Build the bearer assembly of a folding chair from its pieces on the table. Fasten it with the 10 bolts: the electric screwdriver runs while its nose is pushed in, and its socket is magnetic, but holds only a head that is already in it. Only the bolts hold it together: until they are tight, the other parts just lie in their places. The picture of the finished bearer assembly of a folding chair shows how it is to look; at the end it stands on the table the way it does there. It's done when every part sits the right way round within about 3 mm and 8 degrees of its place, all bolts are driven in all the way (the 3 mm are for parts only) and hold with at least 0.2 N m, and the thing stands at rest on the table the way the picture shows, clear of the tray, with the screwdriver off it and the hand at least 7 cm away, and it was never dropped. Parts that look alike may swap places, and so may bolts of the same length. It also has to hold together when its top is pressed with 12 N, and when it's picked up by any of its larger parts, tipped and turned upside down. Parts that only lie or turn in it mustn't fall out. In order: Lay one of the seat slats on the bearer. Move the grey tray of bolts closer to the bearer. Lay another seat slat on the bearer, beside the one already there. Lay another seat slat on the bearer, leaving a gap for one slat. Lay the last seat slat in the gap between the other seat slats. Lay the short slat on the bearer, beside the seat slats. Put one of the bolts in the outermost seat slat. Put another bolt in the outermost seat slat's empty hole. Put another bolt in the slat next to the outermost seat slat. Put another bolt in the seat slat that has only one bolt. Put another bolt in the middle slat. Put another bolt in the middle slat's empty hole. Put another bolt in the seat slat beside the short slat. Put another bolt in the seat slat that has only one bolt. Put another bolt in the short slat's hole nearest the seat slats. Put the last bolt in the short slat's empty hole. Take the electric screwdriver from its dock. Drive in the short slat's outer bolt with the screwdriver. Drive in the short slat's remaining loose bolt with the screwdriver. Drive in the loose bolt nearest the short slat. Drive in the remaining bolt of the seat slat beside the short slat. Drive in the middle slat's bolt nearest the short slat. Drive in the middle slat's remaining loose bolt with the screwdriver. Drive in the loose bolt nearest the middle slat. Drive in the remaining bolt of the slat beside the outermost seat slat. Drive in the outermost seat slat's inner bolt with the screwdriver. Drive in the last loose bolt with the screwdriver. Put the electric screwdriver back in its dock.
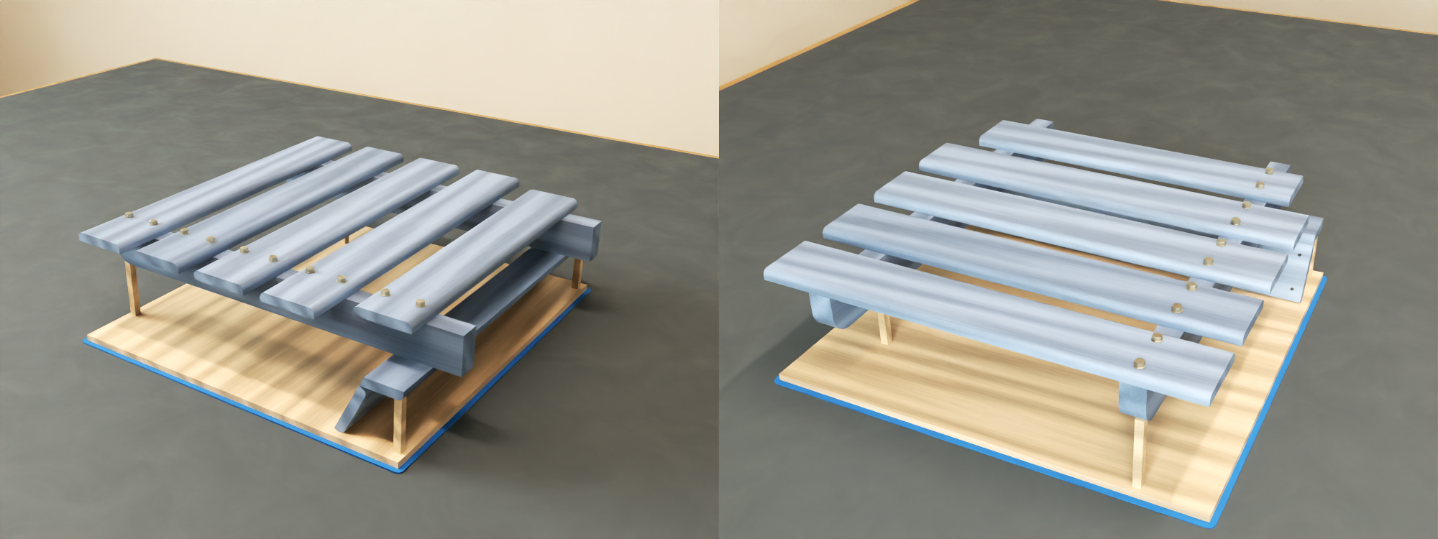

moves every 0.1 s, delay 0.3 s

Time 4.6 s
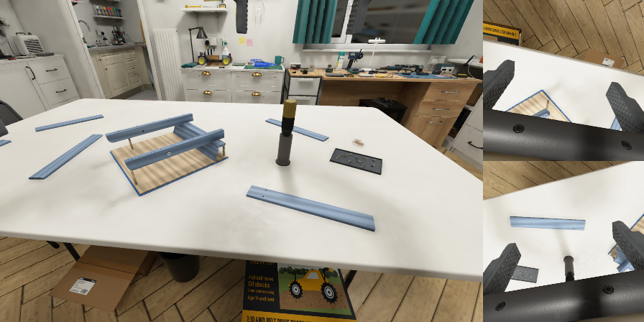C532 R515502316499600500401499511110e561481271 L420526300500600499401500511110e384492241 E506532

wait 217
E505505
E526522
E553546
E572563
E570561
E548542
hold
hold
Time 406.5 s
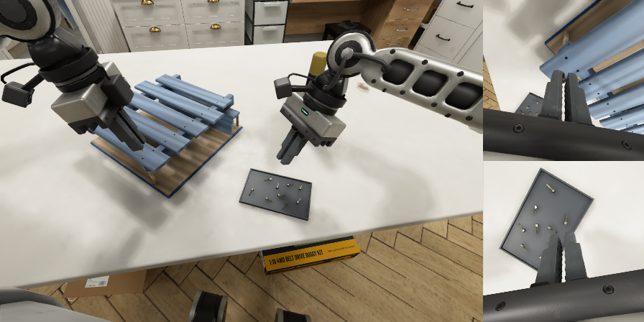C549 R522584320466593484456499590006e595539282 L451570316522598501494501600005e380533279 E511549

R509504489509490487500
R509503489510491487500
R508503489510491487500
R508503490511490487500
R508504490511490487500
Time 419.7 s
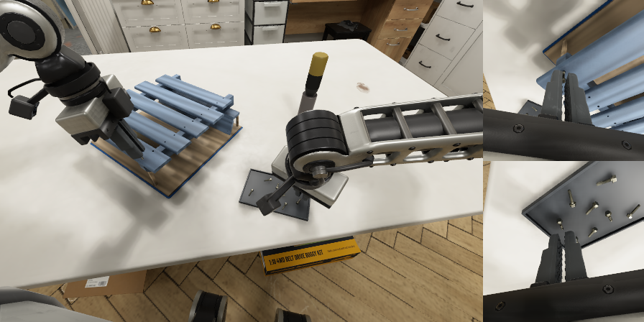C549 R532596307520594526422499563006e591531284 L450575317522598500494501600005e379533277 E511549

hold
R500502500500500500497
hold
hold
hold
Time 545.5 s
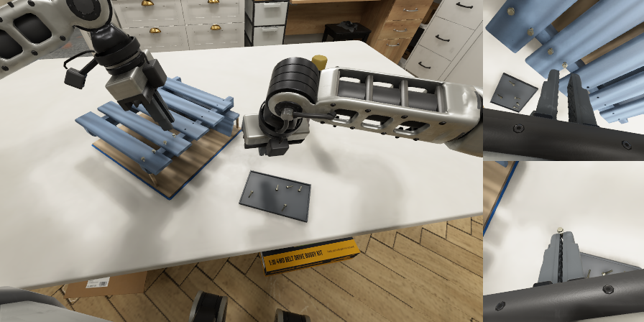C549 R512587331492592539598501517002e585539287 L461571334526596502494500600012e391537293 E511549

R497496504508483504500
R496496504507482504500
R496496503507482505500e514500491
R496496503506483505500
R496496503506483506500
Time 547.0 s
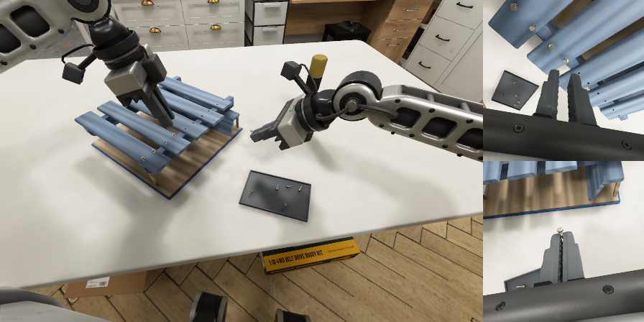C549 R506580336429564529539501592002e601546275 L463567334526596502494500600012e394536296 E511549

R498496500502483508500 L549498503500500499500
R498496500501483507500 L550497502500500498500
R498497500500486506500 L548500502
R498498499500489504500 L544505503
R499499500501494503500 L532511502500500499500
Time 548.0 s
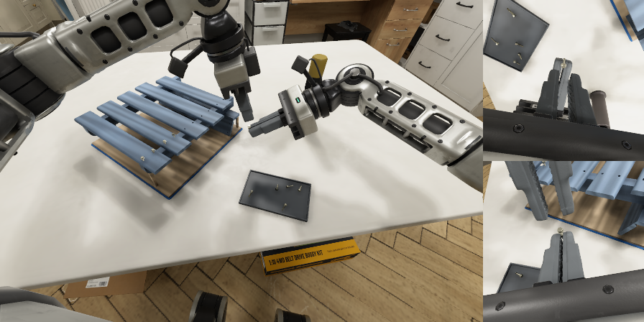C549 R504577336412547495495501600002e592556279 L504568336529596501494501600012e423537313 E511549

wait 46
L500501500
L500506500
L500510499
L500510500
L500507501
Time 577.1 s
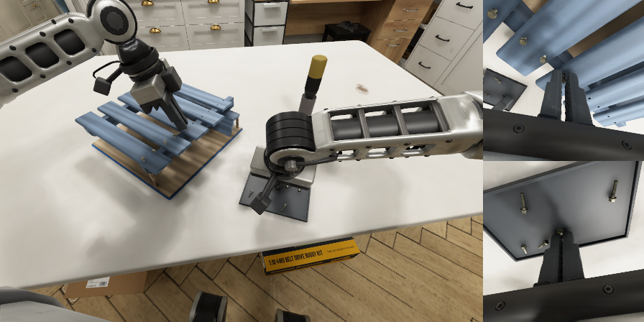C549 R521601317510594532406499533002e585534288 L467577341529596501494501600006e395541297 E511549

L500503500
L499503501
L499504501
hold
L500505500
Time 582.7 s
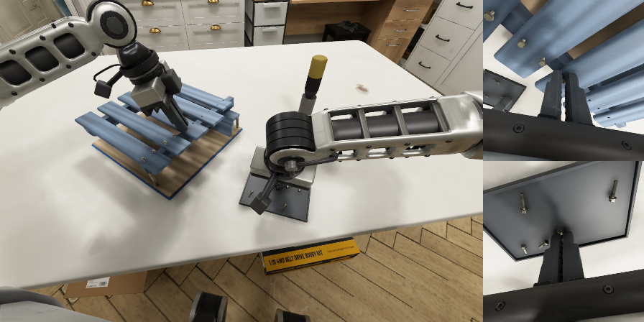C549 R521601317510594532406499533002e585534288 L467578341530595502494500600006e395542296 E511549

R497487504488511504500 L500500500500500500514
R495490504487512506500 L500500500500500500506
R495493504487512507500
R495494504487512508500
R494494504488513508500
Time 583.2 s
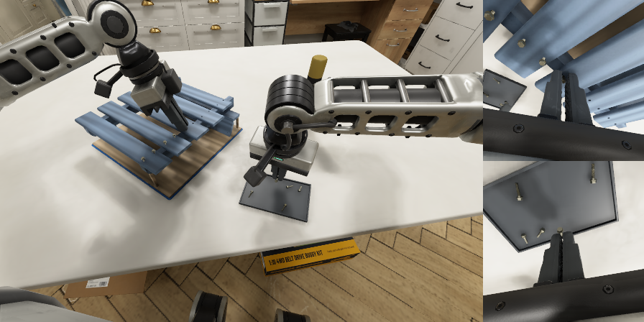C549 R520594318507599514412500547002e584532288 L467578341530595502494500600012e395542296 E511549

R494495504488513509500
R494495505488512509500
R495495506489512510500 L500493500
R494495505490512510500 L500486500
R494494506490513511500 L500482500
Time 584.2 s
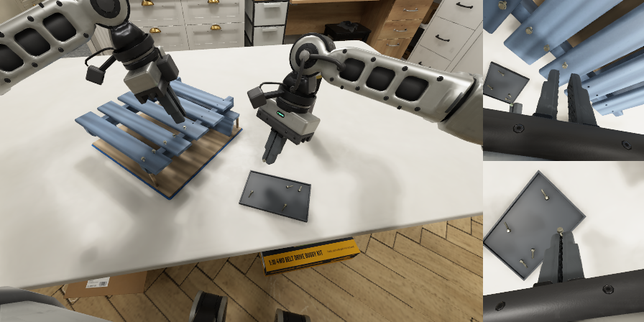C549 R513587324469592478441500581002e583540288 L466571341530595501494500600012e396539297 E511549

R493494508493512513500 L503493500
R493493508494512513500 L506485500
R493493508495513514500 L519485498
R493493508495513514500 L532490496
R493493509495512515500 L541495495
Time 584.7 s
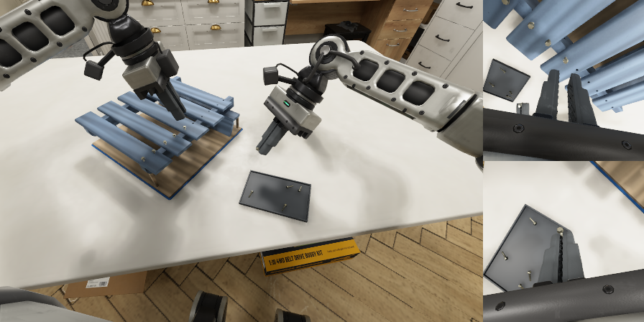C549 R510584328445580476459500591002e585544286 L467569341530595501494500600012e396539298 E511549

R493492510496512515500 L543497495
R493492510497512515500 L545498495
R494492510498512514500 L546498495500500501500e534495518
R495494508499510511500 L544502495
R498496506499507508500 L538507495
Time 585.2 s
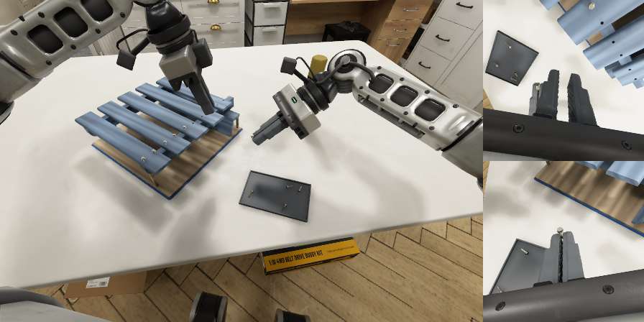C549 R506580333422561485482501598002e589552282 L486565339530595501494501600012e408538306 E511549

R499497503 L525512497
R499499501500501502500 L511515499
R499500500 L502510500
hold
hold
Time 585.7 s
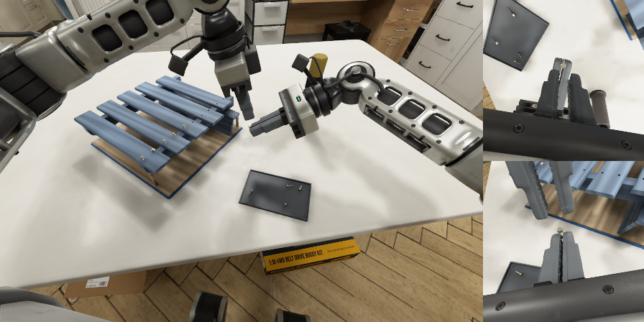C549 R505577336412548495494501600002e591557279 L504567336529596501494501600012e423537313 E511549

hold
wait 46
L500504500
L500510499
L499512499
L499509499
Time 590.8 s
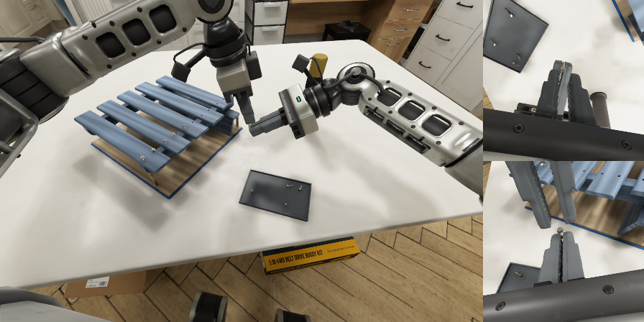C549 R505577336412547495494500600002e591557278 L504569336529596501494501600012e423538313 E511549

L499505500
L500503500
hold
hold
L500500500500500500488
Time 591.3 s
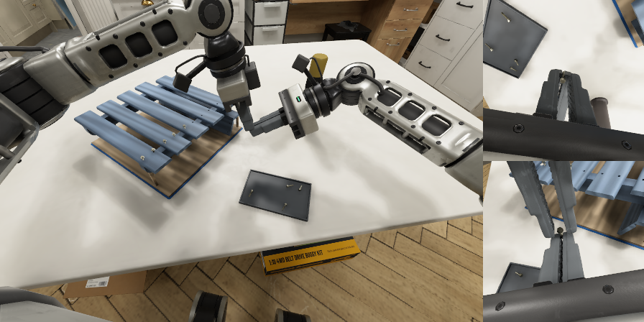C549 R505577336412547495494500600002e591557278 L504573336529596501494501600012e423540312 E511549

hold
hold
L500500500
hold
hold
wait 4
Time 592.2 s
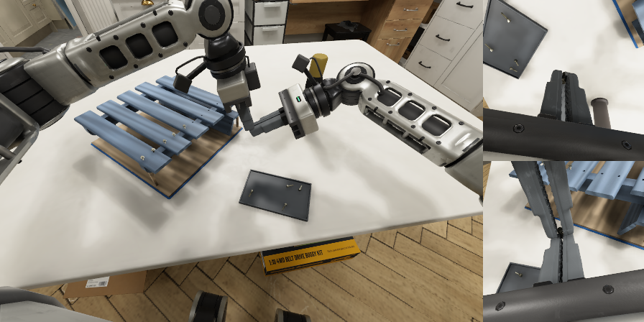C549 R505577336412547495495500600002e591557278 L504574336529596501494501600006e423541312 E511549

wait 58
R500500500500500500514
R500500500500500500506
hold
hold
R503500500 L499497500
R512500500500499499500 L494489502
R520502498500498496500 L485485504
R521504495501494491500 L469490508
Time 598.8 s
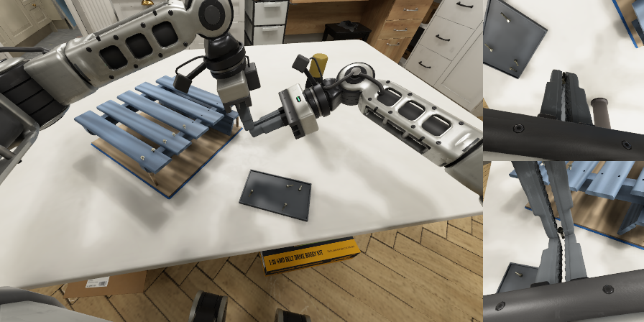C549 R505577336412547495494500600006e592557278 L504573336529596501494501600006e422540312 E511549

R516506492501491487500 L457497511
R512507491502490485500 L451500512e465497483
R510507490503490485500 L452500512
R510506490504489485500 L453501512
R510507491504489484500 L458506512
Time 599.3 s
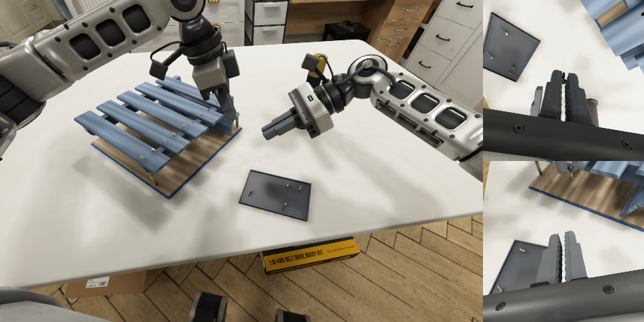C549 R513578334419557489487500599006e594553278 L492569339529596501494500600006e414539309 E511549

R509506491504490485500 L473511508
R509506491505490485500 L488514503
R510506491506489486500 L497510500
R510505491506489486500
R510504492507490486500 L500500500
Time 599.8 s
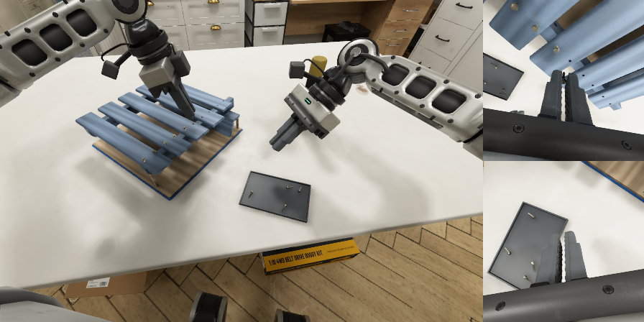C549 R518583329441578480468500595006e593546282 L471573345530596501494501600006e401540301 E511549

R509504493508490486500
R509505492508490487500
R508505492508490487500
R509504493508490487500
R509504493509489488500
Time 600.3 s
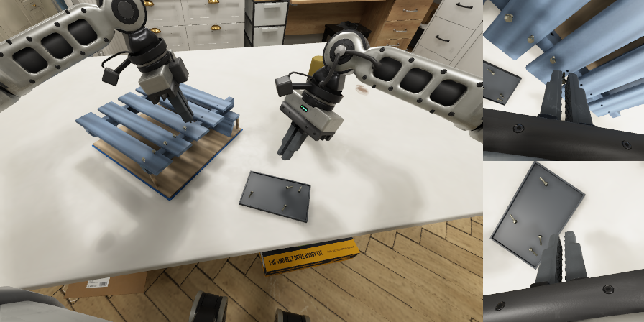C549 R523586325467593482451499587006e592540283 L470575345529596501494501600006e400541300 E511549

R510504494510489488500
R510504494510490488500
R509504494510490489500
R508504494511490490500
R508503494512490490500
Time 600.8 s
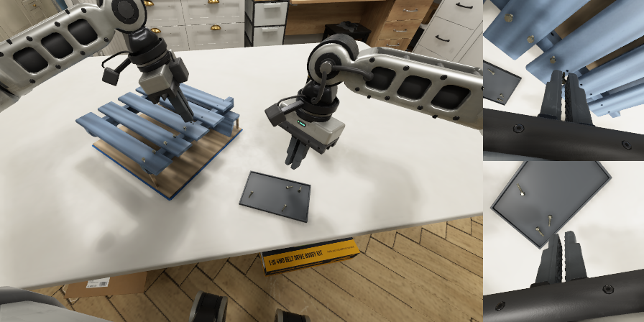C549 R528589320494600496433499575006e592535284 L470575345529596501494501600006e400541300 E511549

R508503494512490490500
R508504494512490491500
R507507495511491492500
R504510498508493494500
R502510499504496496500
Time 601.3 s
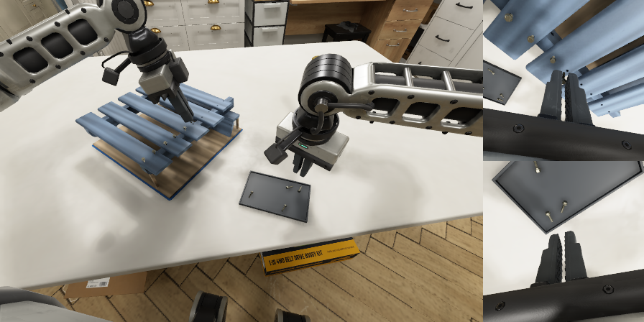C549 R532590317511598515422499562006e593532283 L470575345529596501494501600006e400541300 E511549

R501506500
hold
R500501500
hold
hold
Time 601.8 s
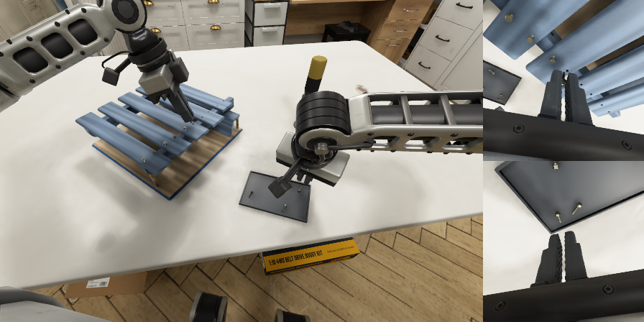C549 R534594316518594528415500553006e594533283 L470575345529596501494501600006e400541300 E511549

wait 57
R500503499501499500500 L500502501
R500509498 L501506503
R500513498 L501508504
R500512500 L501507503
R499510500 L500504501
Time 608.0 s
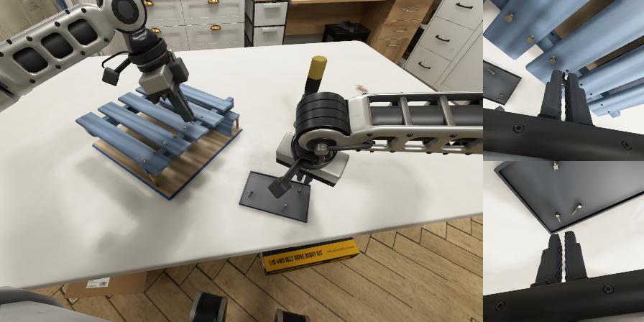C549 R534595316517594529415500553006e594533283 L470575345529596501494500600006e400541300 E511549

R499508500
R500506500
hold
R501501500500499500497
hold
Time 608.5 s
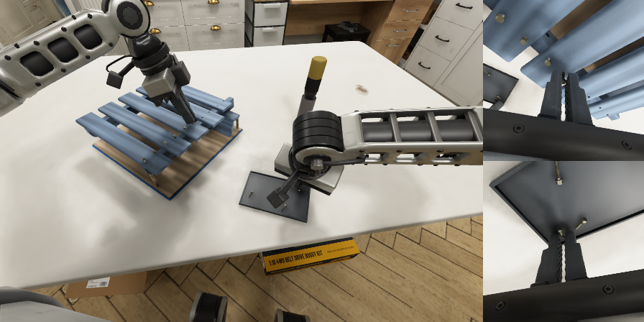C549 R534601316517594529415499553006e594536283 L470577347529596501494500600006e400542301 E511549

R500501501499500500500
hold
R500501501500500500497
R501501500
hold
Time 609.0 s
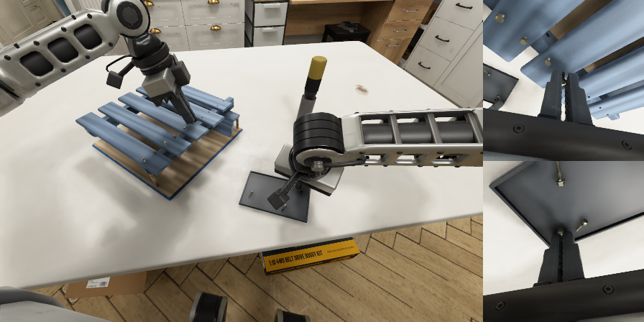C549 R534601316517594529415499552002e594536283 L470577347529596502494500600006e400542301 E511549

hold
hold
hold
hold
hold
hold
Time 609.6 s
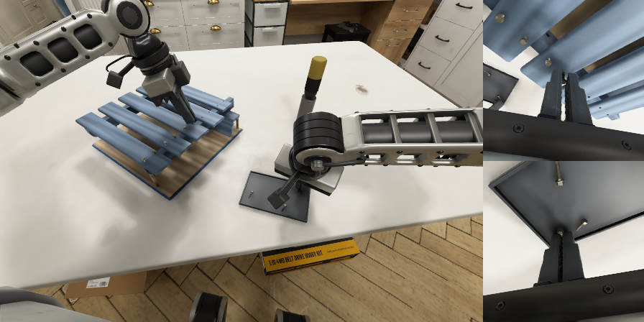C549 R534601316517594529415499552002e594536283 L470577347529596502494500600006e400542301 E511549

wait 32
L500504500
hold
hold
L499504500
hold
L500503501
hold
hold
L501504501
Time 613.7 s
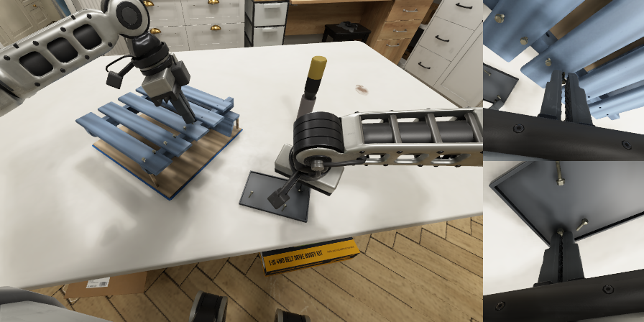C549 R534601316517594529415499552002e594536283 L470577347530596501494500600006e400542301 E511549

L501503500
L500503499
hold
L500501500
L500502500
L500503501
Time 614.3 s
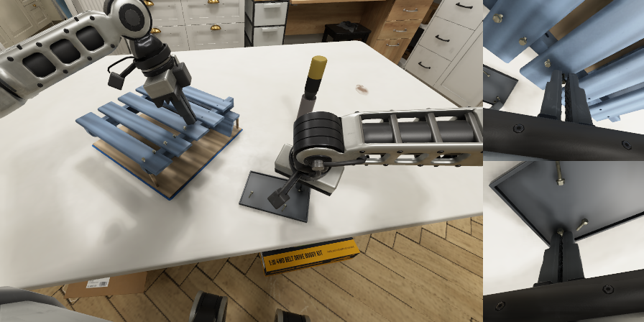C549 R534601315517594529415499552002e594536283 L470578346529596501494501600006e400542301 E511549

L499504501
L499504500501500500500
L499503500
L499504500
hold
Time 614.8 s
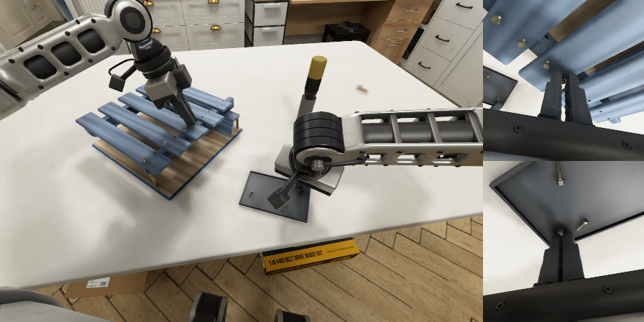C549 R534601316517594529415499552002e594536283 L470579347529596501494501600006e400543301 E511549

L500505500
hold
L500504500
hold
hold
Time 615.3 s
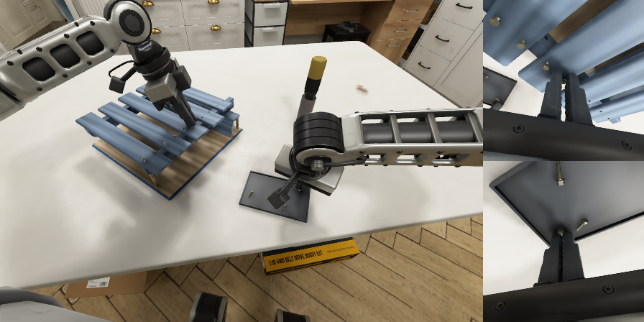C549 R534601316517594529415499552002e594536283 L470579347530595502494499600006e400543300 E511549

L500500500500500500500
hold
R500500500
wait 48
R499494501499501501500 L500501500
R497485502497503502500 L500501500499500500500
R495483503493506504500
R491486504490508507500 L501501500499500500514
R489489505488509509500 L501501500500500500506
R489492505488510509500 L500501500
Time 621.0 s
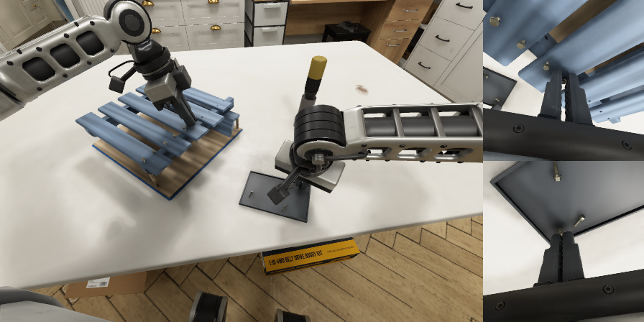C549 R534597316516595526416499555002e593534283 L470579347530595502494500600006e400543300 E511549

R489494505488510510500
R489494506489510510500
R490495506490510511500
R490495506490511511500 L500500500
R489495506490511511500 L500494500
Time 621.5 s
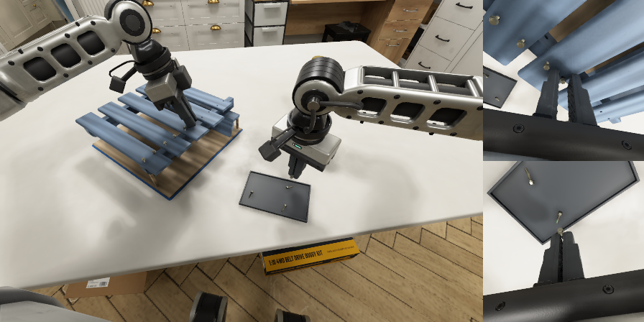C549 R529592318504600505426500567002e591535284 L470579347530595502494500600012e400543300 E511549

R488495506490510512500 L500486500
R488494507491510512500 L500481501
R489494507492510513500 L500482501
R488494507492510513500 L499489501
R489494508493510513500
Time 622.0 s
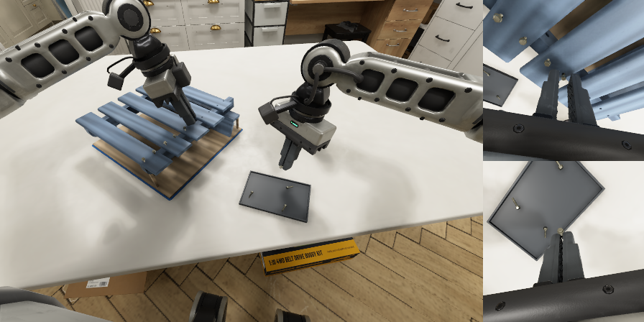C549 R522589322480597486442500581002e589539285 L470576347530595502494500600012e401541301 E511549

R488494508493510513500
R488493508493511514500
R488493508494511514500
R489494509495510514500 L501499500
R489494509495510514500 L504492499
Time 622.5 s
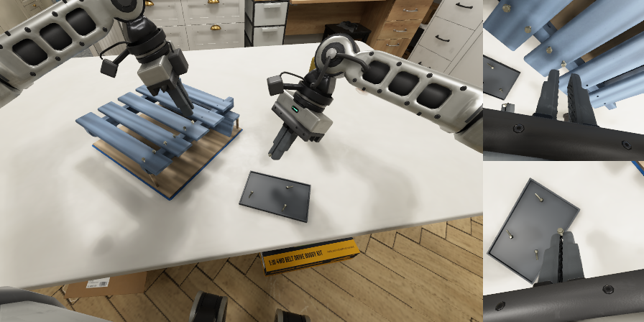C549 R517586326457588479456500590002e589543284 L470572347530595502494500600012e401540301 E511549

R489494509495510514500 L509484497
R489492509496510515500 L523484493500500499500
R489492509497510515500 L538489489500500498500
R489492510498510515500 L547494486500500497500
R490492510498510514500 L549495485500500497500
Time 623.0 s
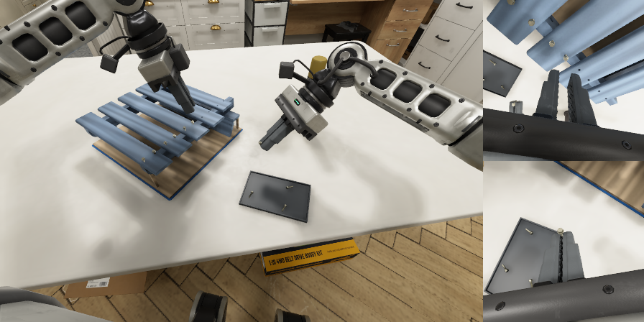C549 R511583331433572482474501597002e590550282 L472568346530595502494500600012e402539303 E511549

R492493508498508512500 L548498485500500497500e527498514
R494495505499506508500 L546503486500500497500
R497498503500504504500 L532510490
L515515494
R500500500500500501500 L504513498
